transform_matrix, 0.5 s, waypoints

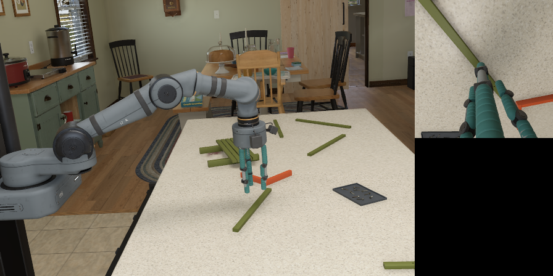R 702 143 73, 2 5 -100, -98 22 -1, 46. Base. Camera 711 -1275 631, -9 96 -27, 99 7 -8
matrix: -0.217 -0.976 0.018 0.702 -0.975 0.217 0.048 0.143 -0.050 -0.007 -0.999 0.073; gripper: 0.046
base: 0.000 0.000 0.000

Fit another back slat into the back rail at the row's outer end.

matrix: -0.346 -0.938 -0.002 0.707 -0.938 0.346 -0.006 0.158 0.006 0.000 -1.000 0.073
